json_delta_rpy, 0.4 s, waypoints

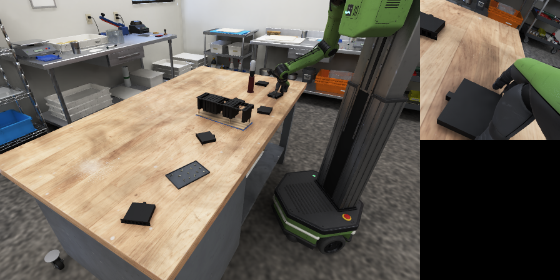R 172 -442 21, 12 -16 -98, -79 -61 0, 69, tips 15 -10 124, 15 104 124, 6 43 74, -10 40 66. Base. Camera 843 958 606, -12 -83 -54, -99 15 0

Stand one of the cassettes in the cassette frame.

{"arm": {"position": {"x": -0.5, "y": -0.4, "z": -4.1}, "rotation": {"roll": 0.1, "pitch": 0.0, "yaw": 0.0}, "thumb": {"thumb_x": -0.1, "thumb_y": -0.1, "thumb_z": 0.3}, "index": {"index_x": 0.0, "index_y": -0.1, "index_z": 0.3}, "middle": {"middle_x": -0.2, "middle_y": -0.3, "middle_z": -0.1}, "ring": {"ring_x": 0.0, "ring_y": 0.0, "ring_z": -0.1}}}
